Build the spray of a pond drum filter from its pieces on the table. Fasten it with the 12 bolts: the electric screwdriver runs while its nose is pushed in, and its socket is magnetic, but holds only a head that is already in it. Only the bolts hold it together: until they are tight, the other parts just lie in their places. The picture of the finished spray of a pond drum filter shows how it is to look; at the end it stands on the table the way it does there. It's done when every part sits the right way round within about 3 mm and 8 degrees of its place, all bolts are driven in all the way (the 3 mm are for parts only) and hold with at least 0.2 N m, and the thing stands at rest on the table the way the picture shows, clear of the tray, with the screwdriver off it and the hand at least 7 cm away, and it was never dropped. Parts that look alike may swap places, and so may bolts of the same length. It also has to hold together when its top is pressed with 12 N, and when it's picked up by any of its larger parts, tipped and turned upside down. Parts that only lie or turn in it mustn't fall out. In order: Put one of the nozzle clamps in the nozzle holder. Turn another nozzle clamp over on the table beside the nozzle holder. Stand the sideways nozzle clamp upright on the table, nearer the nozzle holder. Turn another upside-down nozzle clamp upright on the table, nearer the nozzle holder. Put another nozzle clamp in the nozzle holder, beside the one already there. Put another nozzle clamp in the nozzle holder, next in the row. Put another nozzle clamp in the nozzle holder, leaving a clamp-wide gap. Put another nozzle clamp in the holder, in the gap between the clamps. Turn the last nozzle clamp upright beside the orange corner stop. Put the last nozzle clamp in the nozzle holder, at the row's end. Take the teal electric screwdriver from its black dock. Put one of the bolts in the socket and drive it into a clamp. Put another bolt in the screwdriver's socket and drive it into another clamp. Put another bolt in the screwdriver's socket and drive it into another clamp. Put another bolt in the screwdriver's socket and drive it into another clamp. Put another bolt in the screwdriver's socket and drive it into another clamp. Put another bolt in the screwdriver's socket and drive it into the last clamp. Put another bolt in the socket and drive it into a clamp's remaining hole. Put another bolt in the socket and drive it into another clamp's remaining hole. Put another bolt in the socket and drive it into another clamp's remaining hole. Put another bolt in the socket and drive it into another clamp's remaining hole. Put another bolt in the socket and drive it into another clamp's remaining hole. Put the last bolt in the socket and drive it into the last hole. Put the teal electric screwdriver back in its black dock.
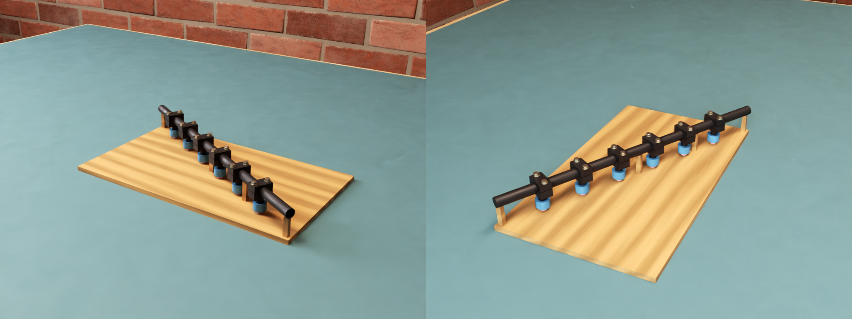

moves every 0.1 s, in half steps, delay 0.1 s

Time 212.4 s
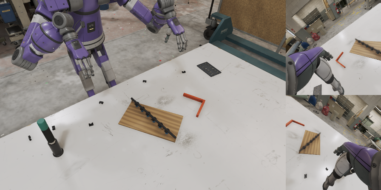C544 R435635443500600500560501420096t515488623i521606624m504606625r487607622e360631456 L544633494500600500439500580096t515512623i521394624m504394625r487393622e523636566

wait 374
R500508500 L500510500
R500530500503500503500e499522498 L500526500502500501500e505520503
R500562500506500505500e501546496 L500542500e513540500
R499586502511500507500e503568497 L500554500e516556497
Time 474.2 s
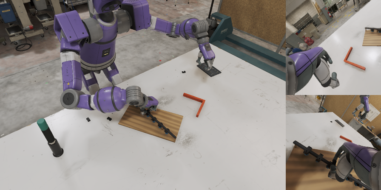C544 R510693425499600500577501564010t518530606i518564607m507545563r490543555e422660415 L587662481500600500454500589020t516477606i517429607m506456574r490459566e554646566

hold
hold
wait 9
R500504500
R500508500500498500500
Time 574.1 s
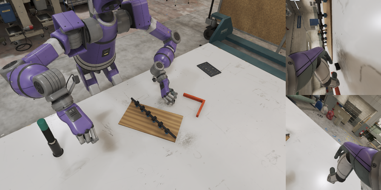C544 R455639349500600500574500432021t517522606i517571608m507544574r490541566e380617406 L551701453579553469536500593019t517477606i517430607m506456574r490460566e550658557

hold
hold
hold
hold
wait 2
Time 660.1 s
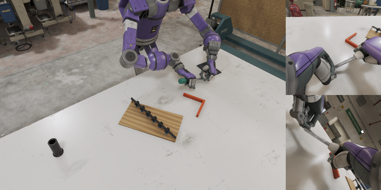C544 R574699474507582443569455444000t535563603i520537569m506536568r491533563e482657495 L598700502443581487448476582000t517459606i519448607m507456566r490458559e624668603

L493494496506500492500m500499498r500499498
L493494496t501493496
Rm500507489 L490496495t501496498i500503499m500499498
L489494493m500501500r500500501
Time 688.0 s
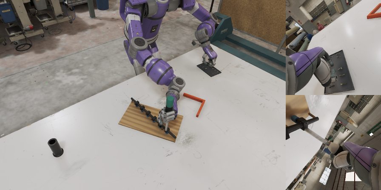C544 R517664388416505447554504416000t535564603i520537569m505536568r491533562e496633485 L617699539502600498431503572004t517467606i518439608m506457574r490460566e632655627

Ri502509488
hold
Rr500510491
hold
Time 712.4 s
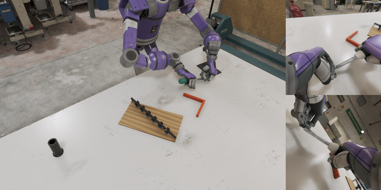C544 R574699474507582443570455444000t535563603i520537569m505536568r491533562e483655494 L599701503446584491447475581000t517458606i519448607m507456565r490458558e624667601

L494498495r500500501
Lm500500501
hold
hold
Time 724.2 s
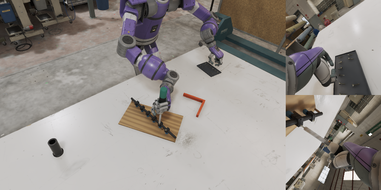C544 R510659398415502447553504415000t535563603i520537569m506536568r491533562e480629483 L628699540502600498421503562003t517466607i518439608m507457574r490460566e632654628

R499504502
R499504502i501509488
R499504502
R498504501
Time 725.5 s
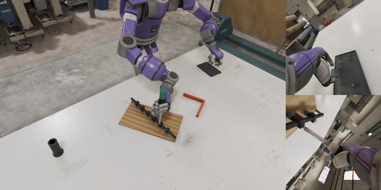C544 R510661398415503447553503416000t535563603i520537569m506536568r491533562e481630484 L628699540502600498421503562003t517466607i518439608m507457574r490460566e632654628

hold
Rm500507490
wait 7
Rm501507490r499510491
R498504501
R498506501
R498508501
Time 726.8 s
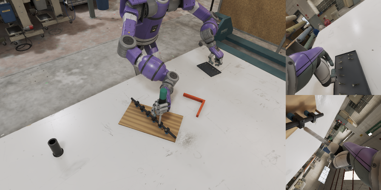C544 R510661398415503447553503415000t535563603i520537569m506536568r491533562e481630484 L628698540502600498421503562003t517466607i518439608m507457574r490460566e632654628

R498510499
R498510499
Rr499510492
R500508500m500507490e506498498
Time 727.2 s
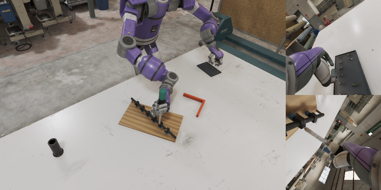C544 R509662398415504447553503415000t535563603i520537569m506536568r491533562e481631484 L628698540502600498421503562003t517466607i518439608m507457574r490460566e632654628

hold
hold
hold
hold
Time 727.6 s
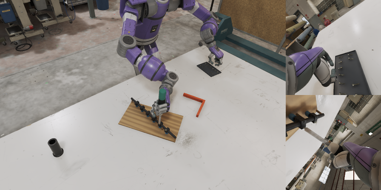C544 R509662398415504447553503415000t535563603i520537569m506536568r491533562e481630484 L628699540502600498421503562003t517466607i518439608m507457574r490460566e632654628

hold
R502508499
hold
hold
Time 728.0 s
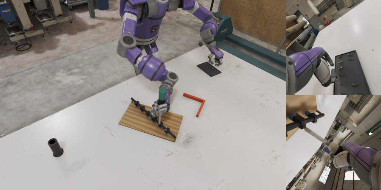C544 R509662398415504447553503415000t535563603i520537569m506536568r491533562e481630484 L628698540502600498421503562003t517466607i518439608m507457574r490460566e633654628

R500508500
hold
hold
hold
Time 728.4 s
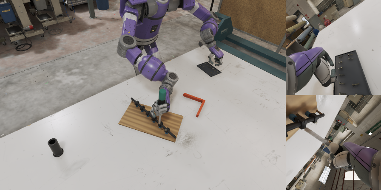C544 R509662398416504447553503416000t535563603i520537569m506536568r491533562e481630484 L628698540502600498421503562003t517466607i518439608m507457574r490460566e632654628

hold
hold
R500508500
hold
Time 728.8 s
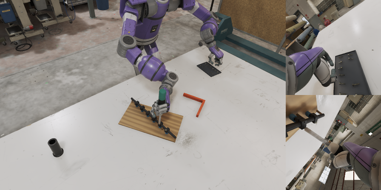C544 R509662398416504447553503416000t535563603i520537569m506536568r491533562e481630484 L628698540502600498421503562003t517466607i518439608m507457574r490460566e632654628

hold
R502508499
hold
hold
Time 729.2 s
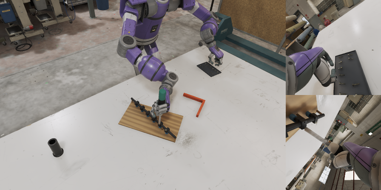C544 R509662398416504447553503416000t535563603i520537569m506536568r491533562e481630484 L628698540502600498421503562003t517466607i518439608m507457574r490460566e632654628

R500508500
Rm500507491
R500510500
hold
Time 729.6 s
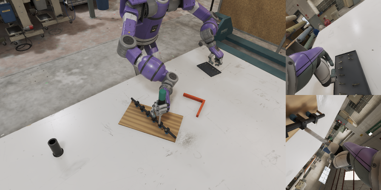C544 R509663398416504447554503416000t535563603i520537569m505536568r491533562e481630484 L628698540502600498421503562003t517466607i518439608m507457574r490460566e632654628

hold
hold
Rm500507490
hold
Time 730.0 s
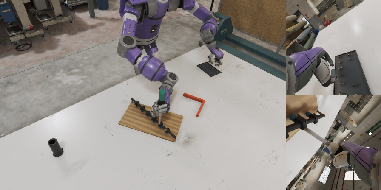C544 R509663398416504447554503416000t535563603i520537569m505536568r491533562e481630484 L628698540502600498421503562003t517466607i518439608m507457574r490460566e632654628

hold
hold
hold
hold
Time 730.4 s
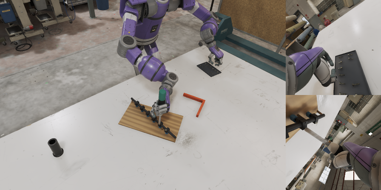C544 R509663398416504447554503416000t535563603i520537569m505536568r491533562e481630484 L628698540502600498421503562003t517466607i518439608m507457574r490460566e632654628

hold
hold
hold
R500508500
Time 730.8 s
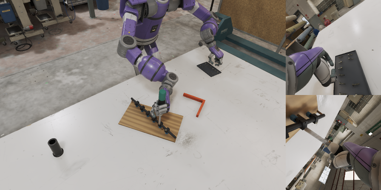C544 R509663398416504447554503416000t535563603i520537569m505536568r491533562e481630484 L628698540502600498421503562003t517466607i518439608m507457574r490460566e633654628

hold
hold
hold
hold
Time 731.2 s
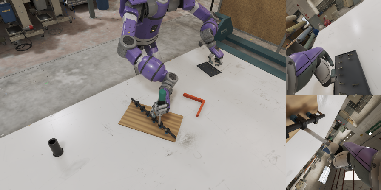C544 R509663398416504447554503416000t535563603i520537569m505536568r491533562e481630484 L628698540502600498421503562003t517466607i518439608m507457574r490460566e632654628

R502508499
hold
R500508500
Rr500510492
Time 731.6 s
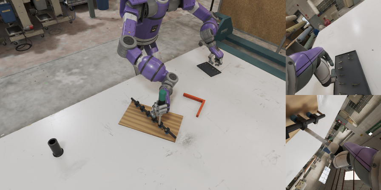C544 R509663398416504447553503416000t535563603i520537569m505536568r491533562e481630484 L628698540502600498421503562003t517466607i518439608m507457574r490460566e633654628

hold
hold
hold
hold
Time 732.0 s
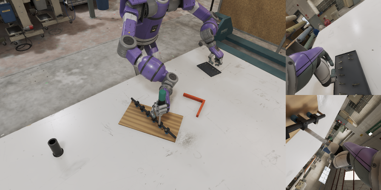C544 R509663398416504447554503416000t535563603i520537569m505536568r491533562e481631484 L628698540502600498421503562003t517466607i518439608m507457574r490460566e633654628

hold
Ri501509488m500506489
Rr499510491
hold
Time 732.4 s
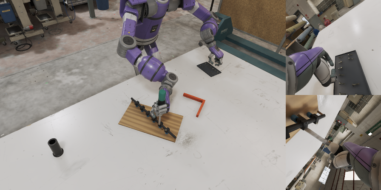C544 R509663398416504446554503416000t535564603i520537569m505537568r491534562e481630484 L628698540502600498421503562003t517466607i518439608m507457574r490460566e632654628

hold
hold
Rr499510491
hold
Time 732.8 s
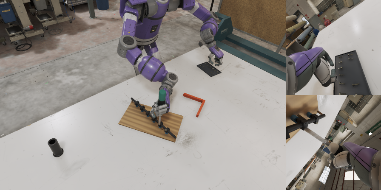C544 R509663398416504447554503416000t535564603i520537569m505536568r491534562e481631484 L628698540502600498421503562003t517466607i518439608m507457574r490460566e633654628

hold
hold
Ri501509488
hold
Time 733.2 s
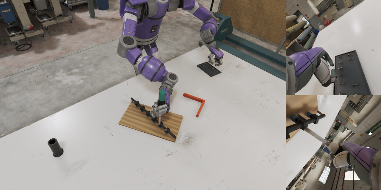C544 R509663398416504447553503416000t535564603i520537569m506536568r491533562e481631484 L628698540502600498421503562003t517466607i518439608m507457574r490460566e633654628

Rm501507490
hold
hold
hold
hold
hold
Ri502509488
hold
hold
Rm500507490
hold
hold
hold
hold
Ri501509488
hold
hold
hold
hold
Rm500507490
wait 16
R500508500 L499502498
R497508503497500497500 L497506497
R490508509491500492500 L496510493
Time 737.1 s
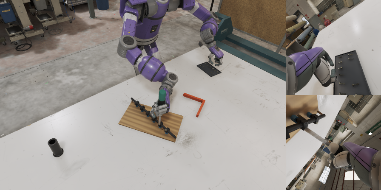C544 R509663398416504447554502416000t535564603i520537569m505536568r491533562e481631484 L628699540502600498421503562003t517466607i518439608m507457574r490460566e632654628

R484508515487500485500 L492516488
R479508519483500480500 L492520488
R477512522480502477500r500510492 L493522490
R476516524478502475500 L494520495
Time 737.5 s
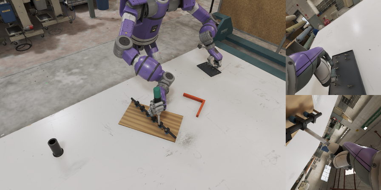C544 R505664401417510446553488416000t535564603i520537569m505536568r491533562e476631485 L626702538502600498421503562003t517466607i518439608m507457574r490460566e631657626

R478518524476500476500 L498514499e501502498
R479518521478500477500 L500508500
R482518518481500481500e487510506
R487512512487500485500
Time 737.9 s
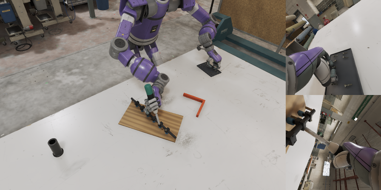C544 R500667406419516444549466420000t535564603i520537569m505536568r491533562e470635486 L626705538502600498421503562003t517466607i518439608m507457574r490460566e631658626

R492502507
R494492506498502499500r499510492
R494480506498502501500
R490472507
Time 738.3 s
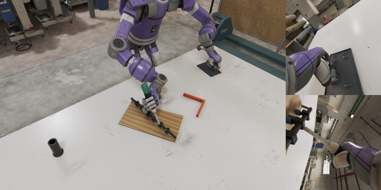C544 R499667407419517443547460421000t535564603i520537569m506536568r491533562e467635487 L626705538502600498421503562003t517466607i518439608m507457574r490460566e631657626

R492474507
R493482504 L500500500
hold
hold
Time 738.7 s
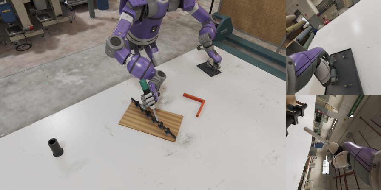C544 R497663408419516443547460422000t535564603i520537569m506536568r491533562e464633488 L626705538502600498421503562003t517466607i518439608m507457574r490460566e631657626

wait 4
L500502500
hold
L500504500
Rr498510492
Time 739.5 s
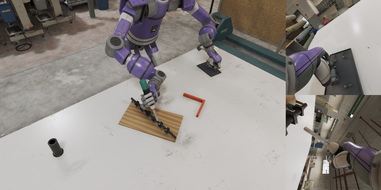C544 R497663408419516443547459421000t535564603i520537569m506536568r491533562e464632488 L626705537502600498421503562003t517466607i518439608m507457574r490460566e631657626

hold
L501504502
hold
Rr499510492
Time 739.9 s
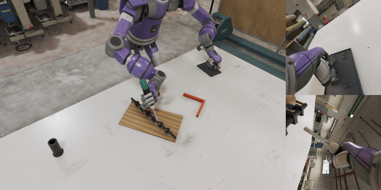C544 R497663408419516443547459421000t535564603i520537569m505536568r490533562e464632488 L626705537502600498421503562003t517466606i518439608m507457574r490460566e630658626

Lt501501501
hold
Lt500499500i500502500e479528506
Lt500499499i500502499
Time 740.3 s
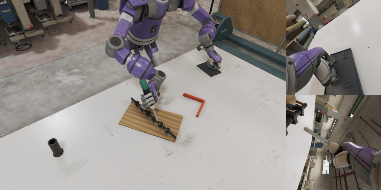C544 R497663408419516443547459421000t535564603i520537569m505536568r490533562e464632488 L626705537502600498421503562003t518466606i518439608m507457574r490460566e630658626

Rr500510492 L499502502t500496498i501504498m500500497r500500498
Lt500496498i501505498r500500497
L500502500m500500497r500500497
L500500500t500497499m500500497r500500497
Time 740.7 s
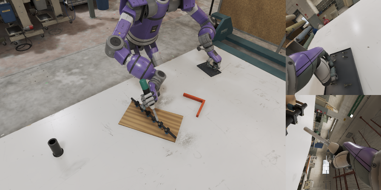C544 R497663408419516443547459422000t535564603i520537569m505536568r491533562e464633487 L626705538502600498421503562000t518462605i519444606m507457572r490460564e628661627

Li500502500m500500497r500500497
Lt500498500i500501500m500500497r500500497
Lt500497500i500503500m500500497r500499497
Li500503499m500500497r500499497
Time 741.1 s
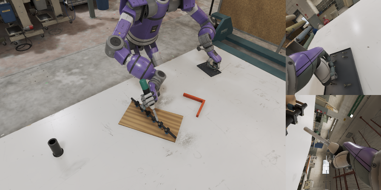C544 R497663408419516443547459421000t535564603i520537569m505536568r491533562e464633487 L626706538502600498421503562000t518460604i519446606m507457568r490460560e628661627

Rr499510492 Lt500500501i500501500m500500497r500499497
Lt500502501i500498501m500499499r500499500
L500500500m500500502r500500503
L498500501t500501500i500499500m500500502r500500502
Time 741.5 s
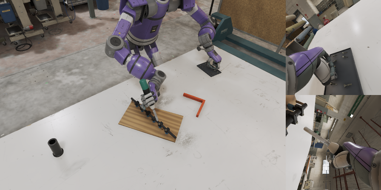C544 R497663408419516443547459421000t535564603i520537569m505536568r491533562e464633487 L626705538502600498421503562000t518461605i519446607m507456565r490459557e628661627

L497502503t500499500i500501500m500501500r500500499
L495502504m500500499r500500498
L495502506
L495502504
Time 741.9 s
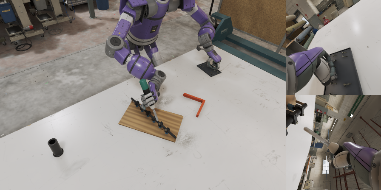C544 R497663408419516443547459421000t535564603i520537569m505536568r491533562e464633487 L626705538502600498421503562000t518461606i519446607m507457566r490459558e628661627

hold
hold
Lt500498501i500502501m499500509r500501508
Lt499497501i500503501
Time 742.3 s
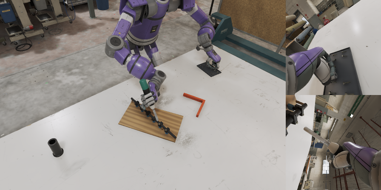C544 R497663408419516443547459421000t535564603i520537569m505536568r491533562e464633487 L625705538502600498421503562000t518460606i519446607m507456566r490459558e628661627

Lt500501500i500499500
Lt500499498i500502498m500499501r500500501
Lt501498498i501503498m500500497r500500497
Rr498510492
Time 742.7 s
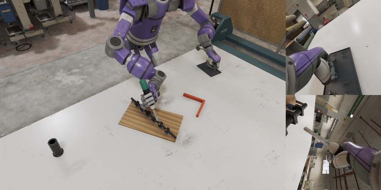C544 R497663408419516443547459421000t535564603i520537569m505536568r491533562e464633487 L625705538502600498421503562000t518460606i519446607m506457574r490460565e628661627

Lt500497499m500500497r500500497
Lt500496498m500500497r500500497
Rm500507491 L500500500t500497499m500500497
Rr499510492 L500496500m500500497r500499498
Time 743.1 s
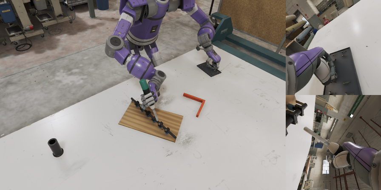C544 R497663408419516443547459422000t535564603i520537569m505536568r490533562e464633487 L625705538502600498421503562000t518460606i520446607m506456570r490460561e628661627

L500490500m500500497
L501484502t500497498i500504498r500499498
L500482500t500496498m500499498r500499498
Rr500510492 L500482500m500499498r500499498
